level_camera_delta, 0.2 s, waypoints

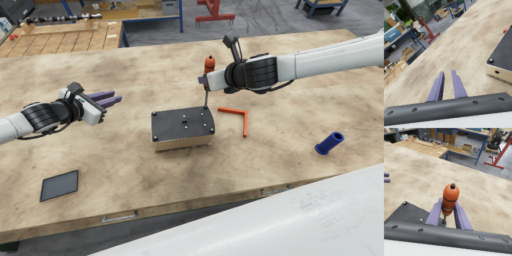R 50 383 481, -36 61 70, 89 1 45, 32. L -288 458 469, 29 51 81, 81 32 -49, 22. Base. Head -16 55. Camera 1366, 0 82 58, 100 0 0

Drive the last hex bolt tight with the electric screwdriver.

R500498500500500499468 L500500499499500499500 B500500500 E500500
